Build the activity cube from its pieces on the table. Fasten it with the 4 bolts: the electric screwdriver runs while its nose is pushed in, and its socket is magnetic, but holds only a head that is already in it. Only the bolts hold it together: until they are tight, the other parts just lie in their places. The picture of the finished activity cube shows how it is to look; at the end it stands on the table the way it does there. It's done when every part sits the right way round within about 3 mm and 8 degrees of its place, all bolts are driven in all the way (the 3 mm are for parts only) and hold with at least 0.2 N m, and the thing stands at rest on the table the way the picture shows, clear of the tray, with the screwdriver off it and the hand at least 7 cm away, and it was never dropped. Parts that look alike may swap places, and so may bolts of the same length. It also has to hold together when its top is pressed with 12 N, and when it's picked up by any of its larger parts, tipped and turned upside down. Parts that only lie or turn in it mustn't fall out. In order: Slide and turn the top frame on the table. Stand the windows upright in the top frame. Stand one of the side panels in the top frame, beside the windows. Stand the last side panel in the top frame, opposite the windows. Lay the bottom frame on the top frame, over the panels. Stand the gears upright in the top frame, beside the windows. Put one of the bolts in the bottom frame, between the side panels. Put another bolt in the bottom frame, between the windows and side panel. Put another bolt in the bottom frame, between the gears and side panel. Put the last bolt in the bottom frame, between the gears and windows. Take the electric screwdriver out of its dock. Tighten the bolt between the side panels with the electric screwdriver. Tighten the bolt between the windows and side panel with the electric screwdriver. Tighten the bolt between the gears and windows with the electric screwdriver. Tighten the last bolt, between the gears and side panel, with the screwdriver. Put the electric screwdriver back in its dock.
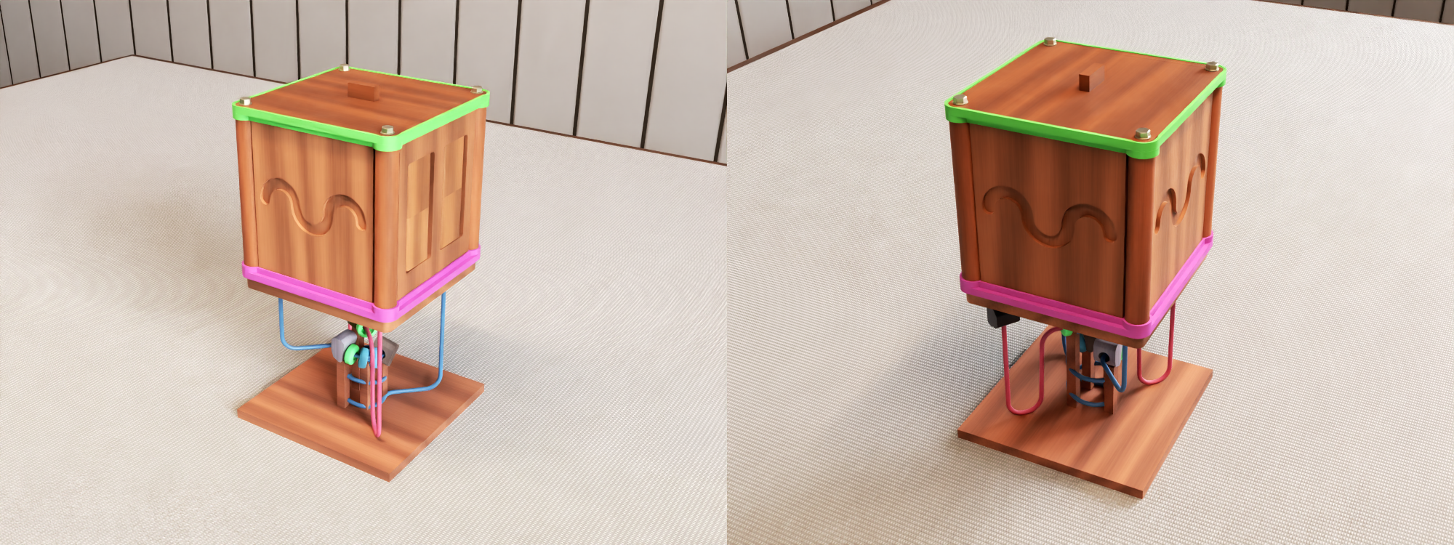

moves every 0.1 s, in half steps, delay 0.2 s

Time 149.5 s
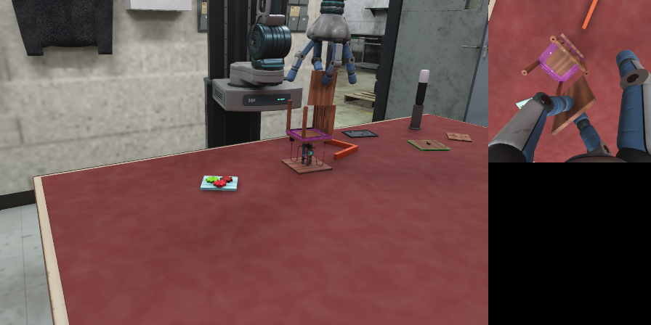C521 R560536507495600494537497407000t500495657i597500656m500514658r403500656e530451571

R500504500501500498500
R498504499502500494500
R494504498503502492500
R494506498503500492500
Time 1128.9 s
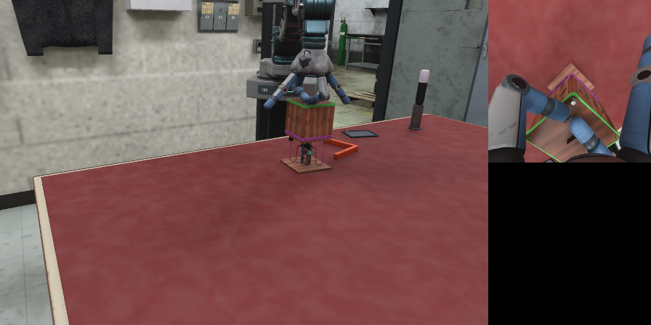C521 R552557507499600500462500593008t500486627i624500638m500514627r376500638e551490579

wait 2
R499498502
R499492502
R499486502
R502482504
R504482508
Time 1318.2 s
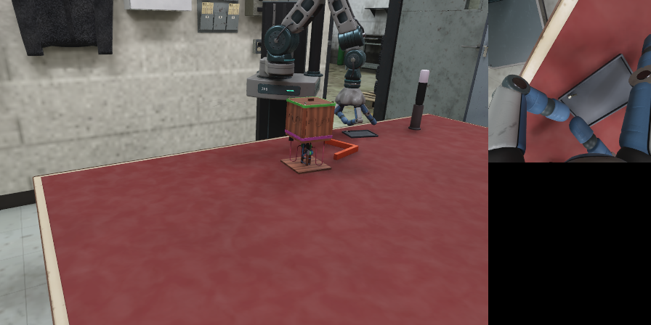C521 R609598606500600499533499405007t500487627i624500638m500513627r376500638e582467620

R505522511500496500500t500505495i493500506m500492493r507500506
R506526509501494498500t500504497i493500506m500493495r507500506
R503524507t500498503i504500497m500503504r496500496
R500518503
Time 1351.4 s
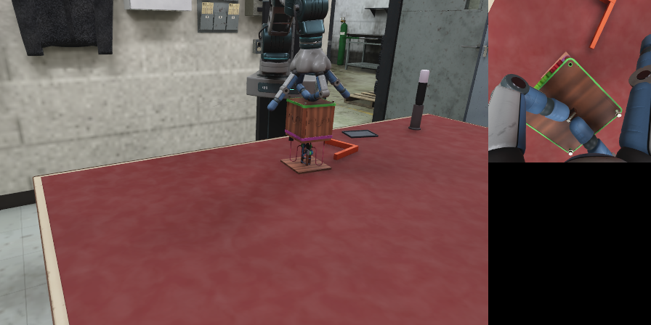C521 R555557517508600503537500407008t500486627i622500640m500513626r377500639e541478584

Rt500501500r506500505
Ri495500504r506500505
Rr504500503
Ri498500502m500499500r499500499
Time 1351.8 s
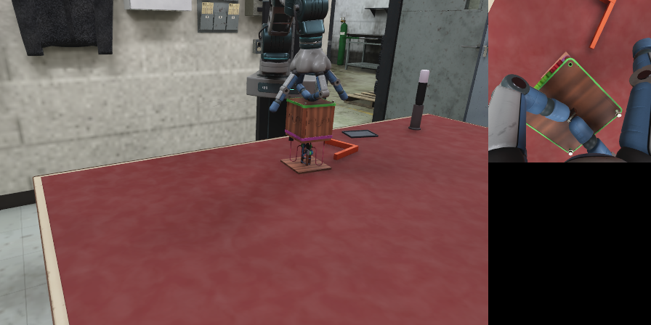C521 R555557517508600503537500407007t500487626i614500646m500513626r384500645e541478584

hold
Rr500500499
Rt500501500r502500501
Rr503500502
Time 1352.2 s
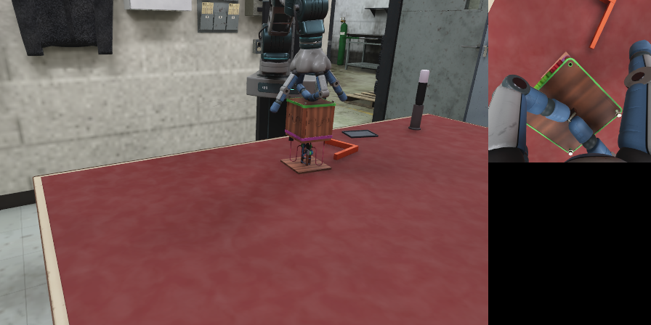C521 R555557517508600503537500407006t500487627i612500648m500512626r385500646e541478584

hold
Rm500499500
hold
hold
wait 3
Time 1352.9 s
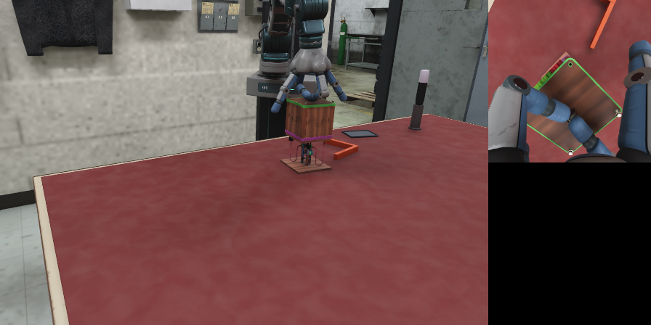C521 R555557517508600503537500407005t500488627i612500648m500512627r388500648e541478584

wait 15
Rm500499499
hold
hold
hold
hold
hold
hold
hold
hold
hold
hold
hold
Rm500499500
hold
hold
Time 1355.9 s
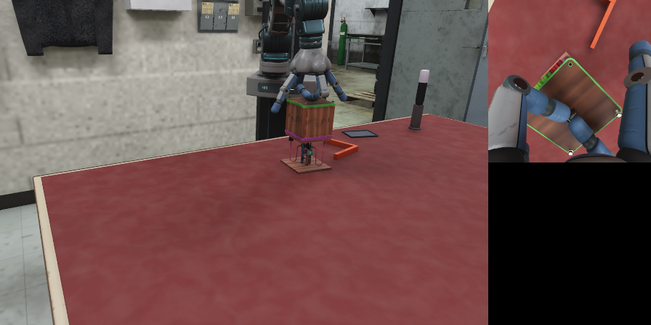C521 R555557517508600503537500407005t500488627i612500648m500512626r388500648e541478584

hold
R500498500t500501500m500499499
R500496500
hold
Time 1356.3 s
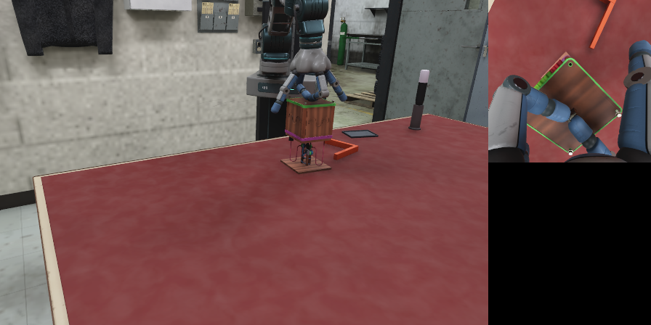C521 R555557517508600503537500407005t500488627i612500648m500511627r388500648e541478584

R500498500
hold
hold
Ri501500499r499500500
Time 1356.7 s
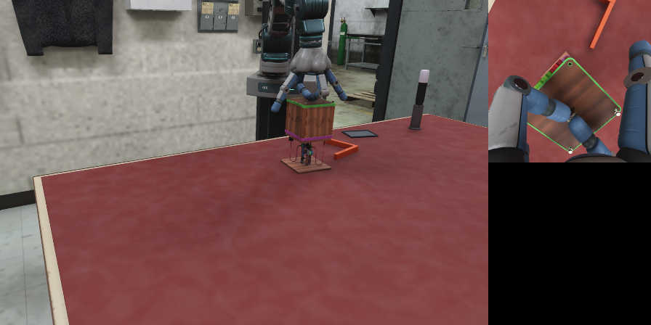C521 R555556517508600503537500407004t500488627i612500648m500511627r388500648e541478584

Rr499500499
Rr499500499
Ri501500499r499500499
hold
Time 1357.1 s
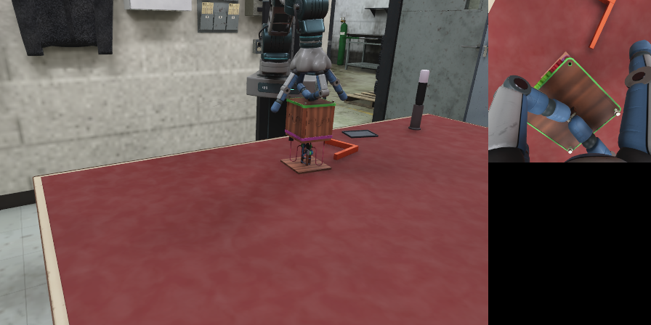C521 R555556517508600503537500407004t500488627i612500647m500511627r387500648e541478584

hold
hold
hold
Ri501500500
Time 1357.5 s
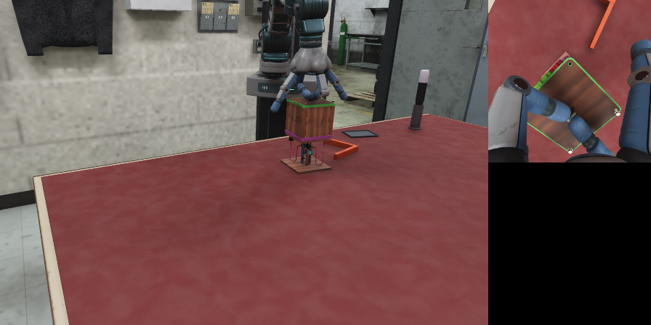C521 R555556517508600503537500407004t500488627i613500647m500511627r386500647e541478584

hold
Rr499500500
Ri502500498
Ri504500497
Rr497500498
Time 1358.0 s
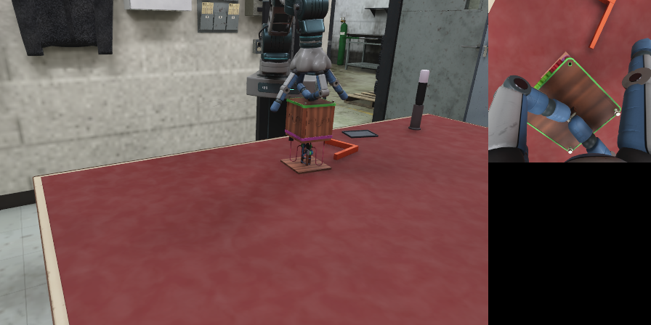C521 R555556517508600503537500407004t500488627i615500646m500511627r386500646e541478584

Rr496500497
hold
hold
hold
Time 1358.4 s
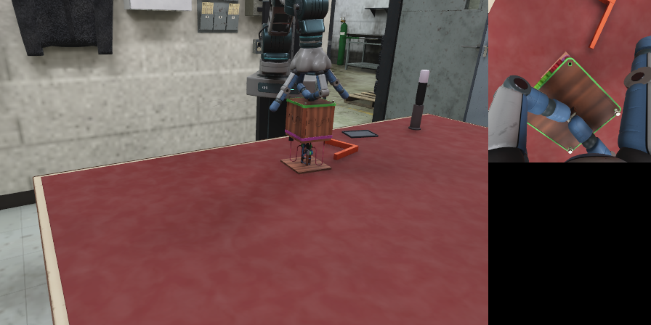C521 R555556517508600503537500407004t500488627i618500644m500511627r383500644e541478584

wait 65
R499498502
hold
R500496500
R500494500
R500494500500498500500
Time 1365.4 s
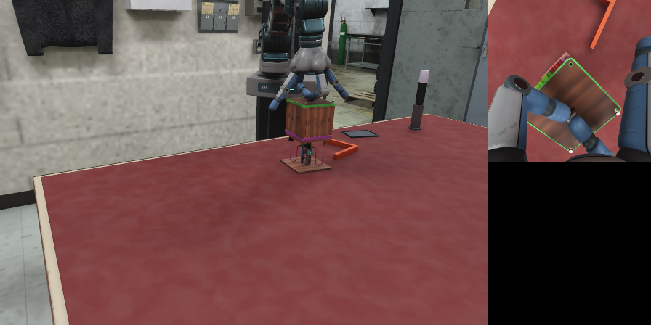C521 R555556517508600503537500407004t500488627i618500643m500511627r382500643e541478585

R500494503498496499500
R502494504498492499500
R503494507499490502500
R501496508500486503500
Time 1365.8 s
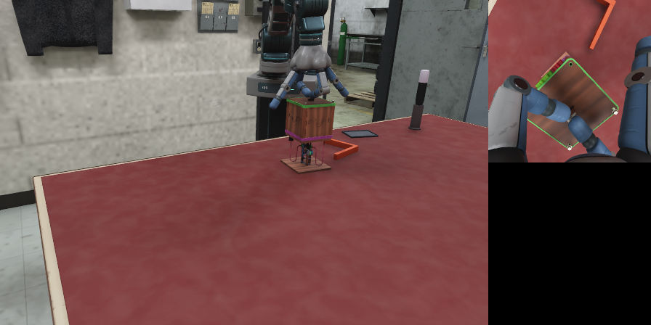C521 R555555517508600503539499408004t500488627i618500643m500511627r382500643e541477585

R503496510499482502500
R504498512498482503500
R505500513498480503500
R505500513497478505500
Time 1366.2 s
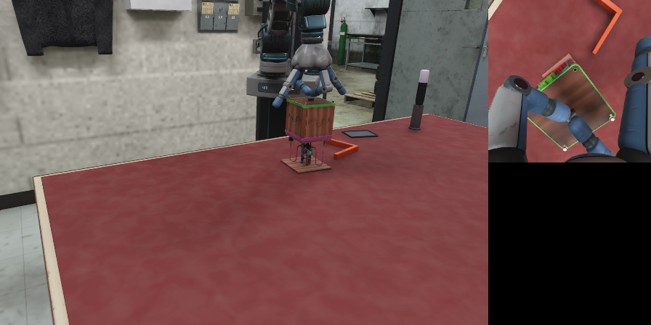C521 R555554519507600503550499413004t500488627i618500643m500511627r382500643e541476586

R504502512495480507500
R504500512495480507500
R505500513494480505500
R505500511493480507500
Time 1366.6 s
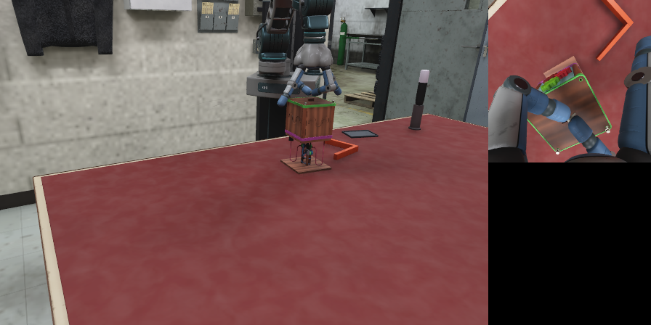C521 R556554522503600501562499422004t500488627i618500643m500511627r382500643e542472590

R502502511493482510500
R503502510493486510500
R503500507491488509500
R502498504491492509500
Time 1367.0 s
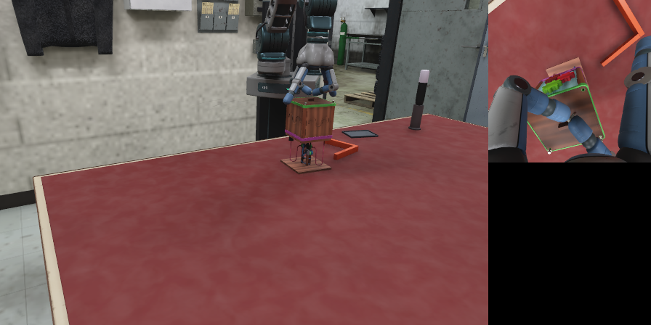C521 R557555524497600496573499432004t500488627i618500643m500511627r382500643e544469594

R500498503491494509500
R503500502491496509500m500499500
R500500500490500510500
R500498500489500509500
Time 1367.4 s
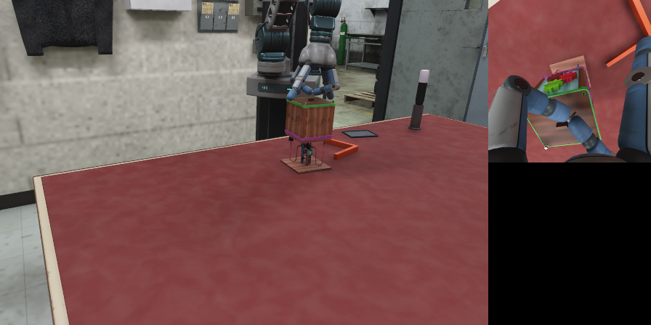C521 R557554524492599490577500436004t500488627i618500643m500511627r382500643e547467597

R500498500490500508500
R499498502490500508500i501500499r499500499
R500498500491502509500
R500498500491500509500i502500498r498500498
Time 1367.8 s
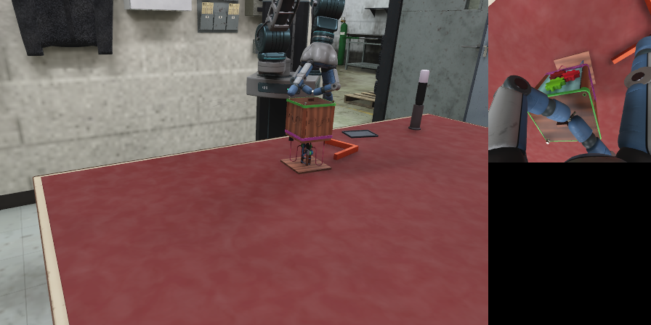C521 R557554524486598483577500436004t500488627i618500643m500511627r382500643e549465600

R500500500490500508500i502500498
R500498500490500508500i502500498m500500499r498500498
R500498500490500510500i502500498
R501498498490500510500r498500498
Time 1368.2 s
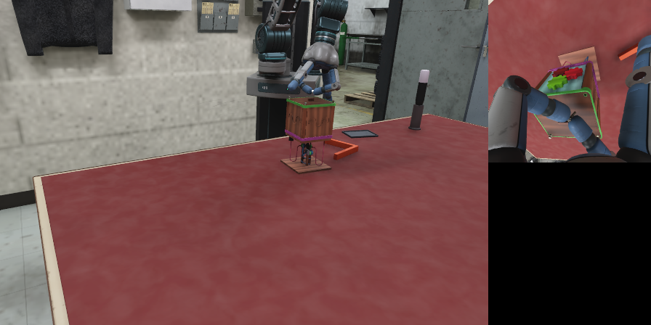C521 R556554524480595475577500436004t500488627i620500642m500511627r380500642e551464602

R500498500490500508500i499500501m500499500r499500499
R497498500490500508500i496500503m500498499r501500500
R499498502490500508500t500501499i495500504r502500502
R503498500490500508500i496500503r506500505
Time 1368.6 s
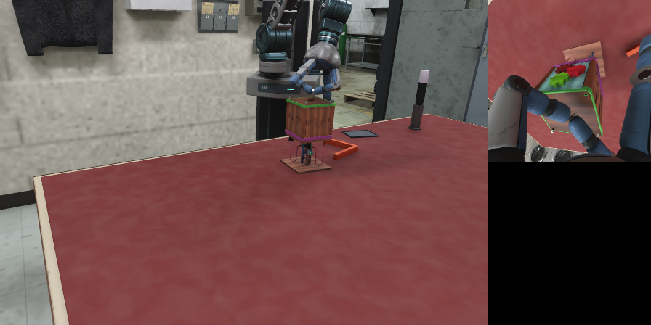C521 R556553524475592469577500436005t500488627i621500641m500512627r378500640e553463604

R500498500491500509500i496500503r506500505
R500498500491500509500t500501500r503500502
R500500500490500508500i499500501m500499500
R500498500489500509500i501500499
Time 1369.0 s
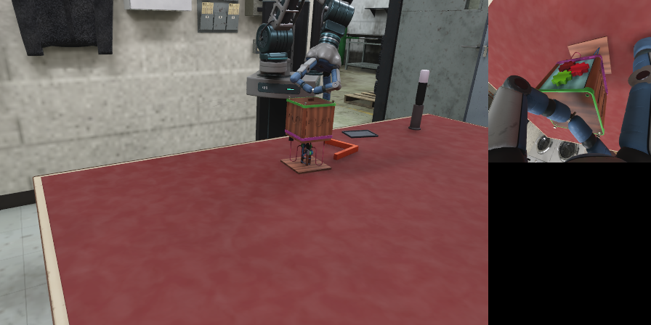C521 R556553523469587462577500436004t500488627i616500645m500511627r384500645e555462606

R499498502489502509500i502500498r499500499
R500498500490500508500i503500498m500500499r498500499
R500498500491500509500i503500498r497500498
R500498500491500509500i503500498
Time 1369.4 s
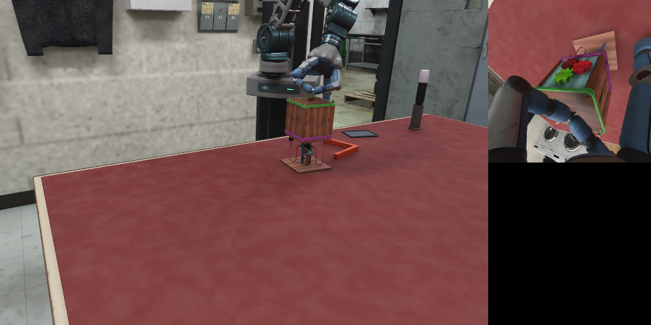C521 R556552523464582456577500436004t500488627i616500645m500512628r384500644e558462607

R502500501490500508500i502500498m500499500r498500498
R500498500490500508500i503500497r497500497
R498498499490500508500i502500498
R500500500491500509500t500499500r499500499
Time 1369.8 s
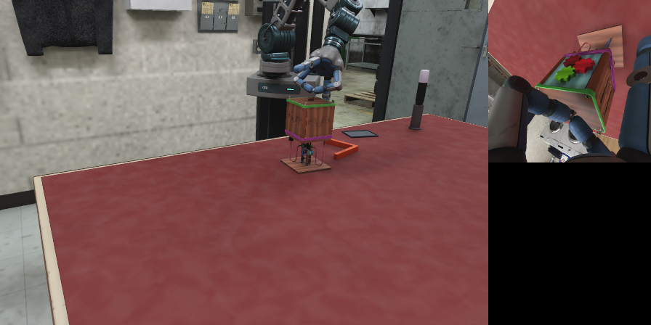C521 R556552523459576450577500436005t500489627i620500642m500512628r380500642e561463607

R500498503490500510500
R500498503490500508500
R502498504490500508500
R501498506493500507500
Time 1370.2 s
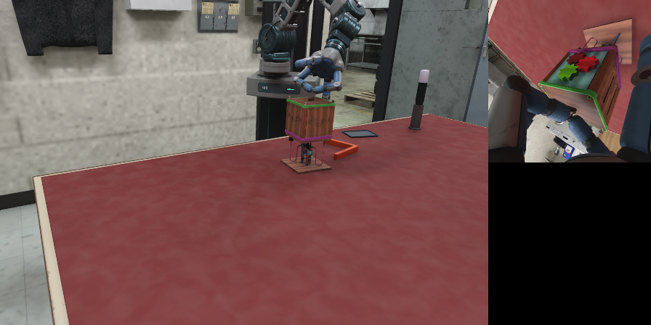C521 R556551523454570445577500436005t500488628i621500641m500512628r379500640e564463607

R504500505493500507500
R503500507493500507500
R503498510493500507500
R505498511494500505500
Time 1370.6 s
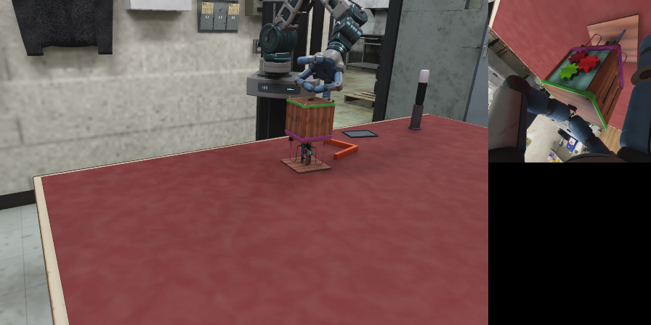C521 R556551524451565441577500436005t500487628i621500641m500512628r379500641e567464608

R504498508492502504500
R504500508494500505500
R503500510494500505500
R501500508494500505500
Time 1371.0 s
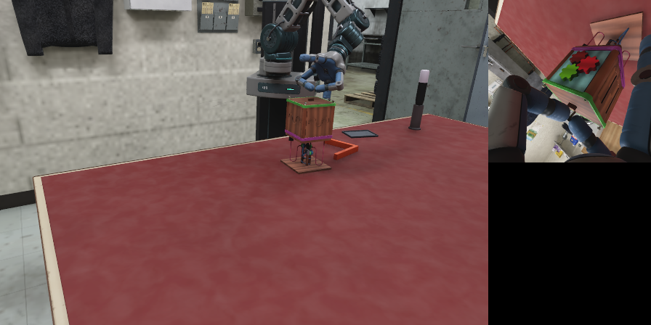C521 R557550526448559438577500436005t500487628i621500641m500512628r379500641e570465608

R501498506495500504500
hold
R502500501499500502500
hold
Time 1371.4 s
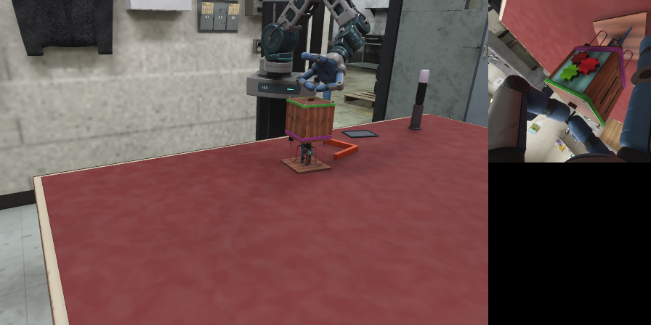C521 R557550527447555435577500436005t500487628i621500641m500512628r379500641e573466609

hold
R499498502
hold
hold
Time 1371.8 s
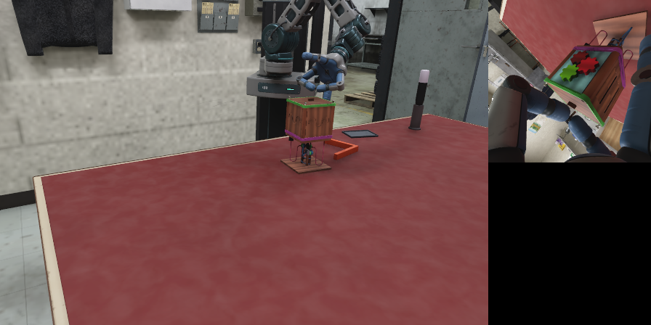C521 R558550527446554435577500436005t500487628i621500641m500512628r379500641e574466609

hold
hold
hold
hold
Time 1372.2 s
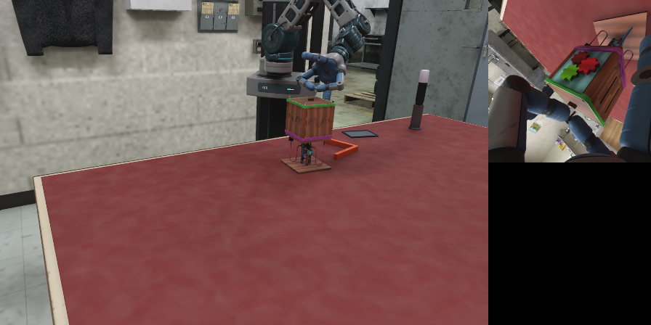C521 R558550527446554435577500436005t500487628i621500641m500512628r379500641e574466609

hold
hold
hold
hold
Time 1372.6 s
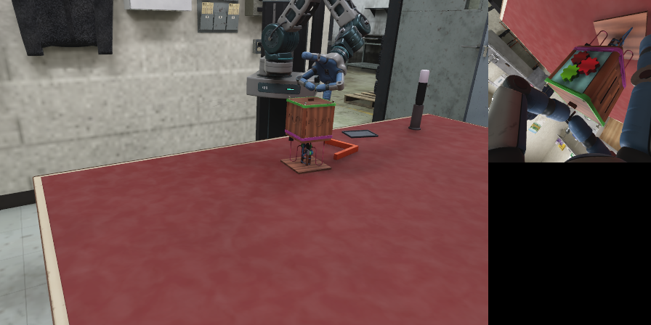C521 R558550527446554435577500436005t500487628i621500641m500512628r379500641e574466609

hold
hold
hold
hold
hold
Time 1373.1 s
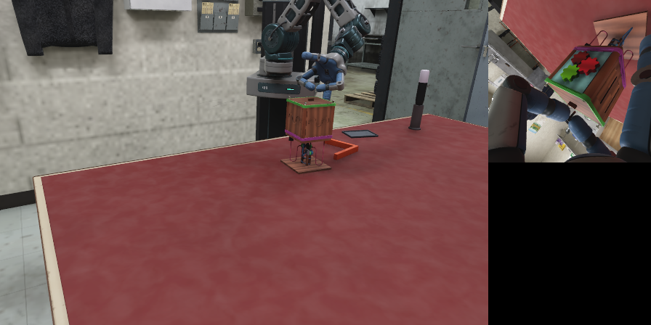C521 R558550527446554435577500436005t500487628i621500641m500512628r379500641e574466609

hold
hold
hold
hold
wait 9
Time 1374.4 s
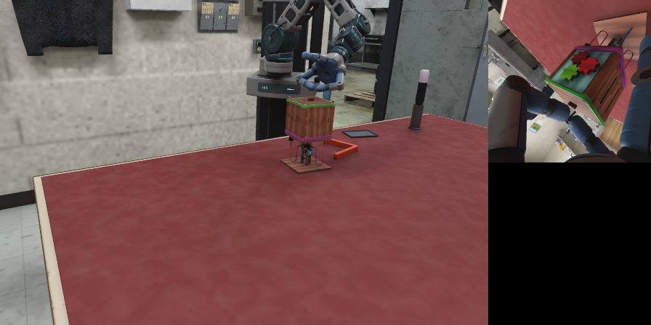C521 R558550527446554435577500436005t500487628i621500641m500512628r379500641e574466609

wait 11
R500502500499500502500
R502504501496498502500
R503504502
R502506501501498498500
R500506500
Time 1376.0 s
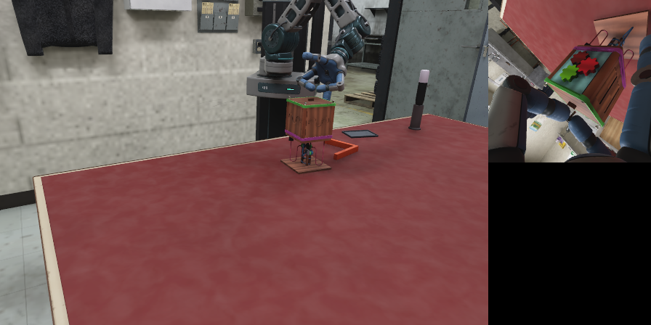C521 R558550527446553434578500437005t500487628i621500641m500512628r379500641e574467609

R497506500499500502500
R499506502499500502500
R502506501503500500500
R500506500504500498500
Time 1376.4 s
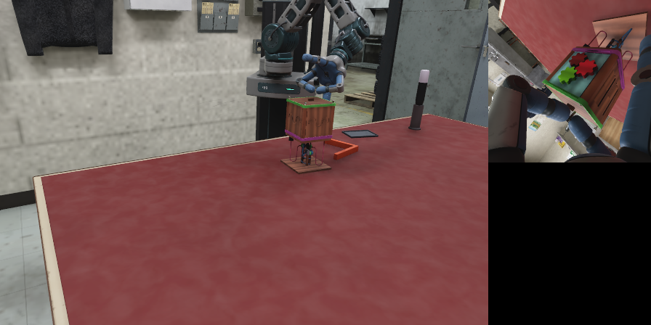C521 R558551527447553434578500437005t500487628i621500641m500512628r379500641e575467608

R498504499
R500504500501500498500
R500504500502500497500
R500504500
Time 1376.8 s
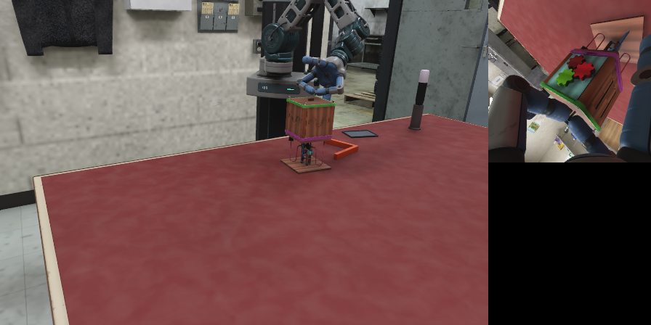C521 R558553528447554435578501437005t500487628i621500641m500512628r379500641e575467608

R500502500500500500500
R500502500
hold
hold
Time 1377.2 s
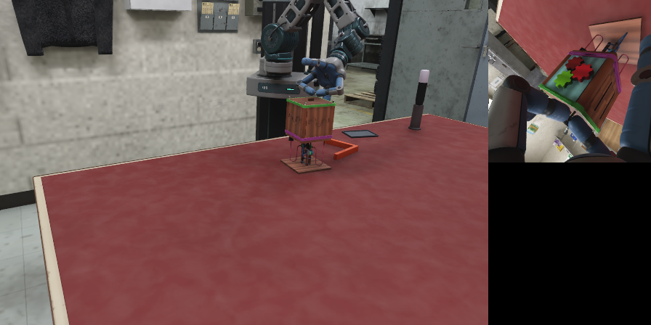C521 R558554528448555435578500437005t500487628i621500641m500512628r379500641e574467608

hold
hold
hold
hold
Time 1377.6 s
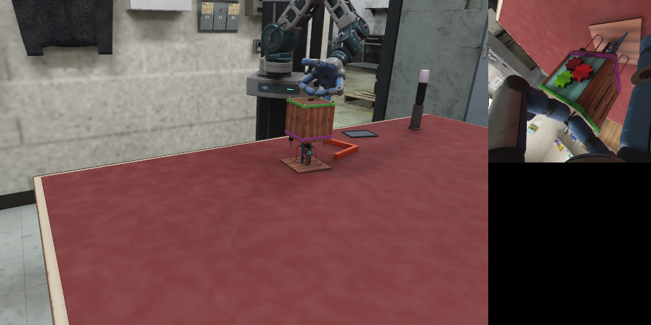C521 R558554528448555435578500437005t500487628i621500641m500512628r379500641e574467608

Re510496500
hold
hold
hold
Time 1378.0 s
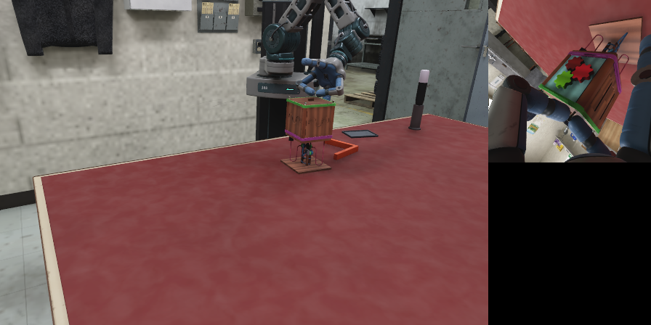C521 R558554528448555435578500437005t500487628i621500641m500512628r379500641e575467608

hold
hold
hold
hold
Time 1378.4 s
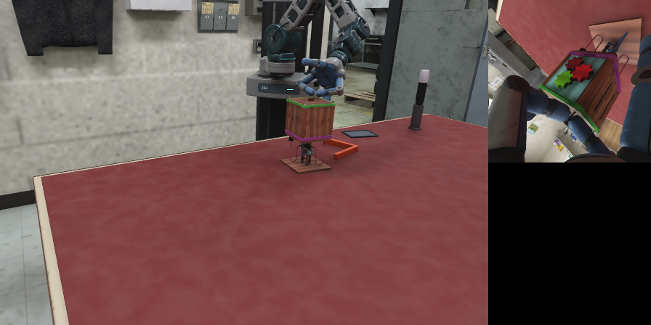C521 R558554528448555435578500437005t500487628i621500641m500512628r379500641e576467608

hold
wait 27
R500502500
hold
hold
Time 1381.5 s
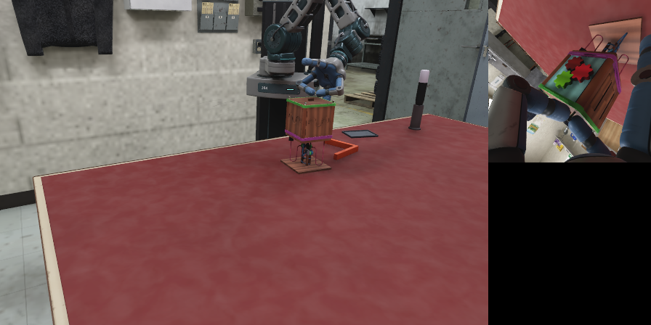C521 R558554528448555435578500437005t500487628i621500641m500512628r379500641e576467608

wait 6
R500500500497500500500
R500500500495496504500
R500500503494496505500
R499500502
